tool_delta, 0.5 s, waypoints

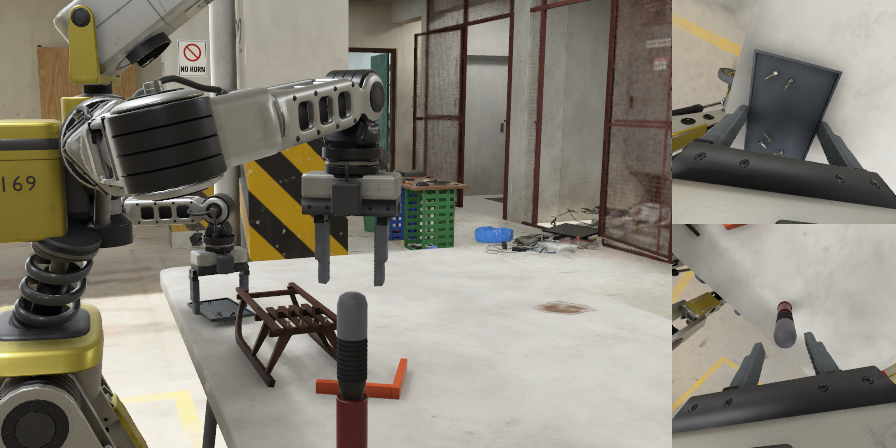R 18 198 841, 0 100 0, 98 0 -19, 56. L -249 420 1496, -1 100 0, 86 1 51, 96. Base. Camera 447, 0 16 99, 100 0 0

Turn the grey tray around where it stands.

R500500500 L500500499500500458484 B500500500
